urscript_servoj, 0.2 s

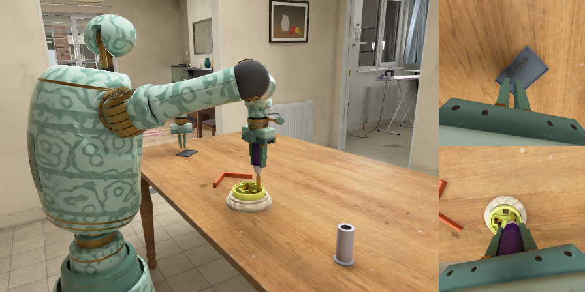R joints 123 44 -119 105 -104 87 23, 507 -229 150, 0 0 -100, 13 -99 0, 32. L joints 83 62 -81 72 113 -95 105, 541 484 49, 0 0 -100, 92 -40 0, 11. Torso joints 246. Base. Camera -106 -1048 486, 48 84 -26, 86 -50 -4
servoj([2.1425, 0.7687, -2.0791, 1.8279, -1.8113, 1.5139, 0.3930]) # right
rq_move(180) # right
servoj([1.4475, 1.0831, -1.4180, 1.2576, 1.9734, -1.6667, 1.8348]) # left
rq_move(230) # left
set_torso([0.246])
set_base([0.000, 0.000, 0.0000])

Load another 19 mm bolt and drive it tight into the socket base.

servoj([2.1344, 0.7698, -2.0803, 1.8305, -1.8164, 1.5062, 0.3993]) # right
rq_move(203) # right
set_base([0.000, 0.000, -0.0001])
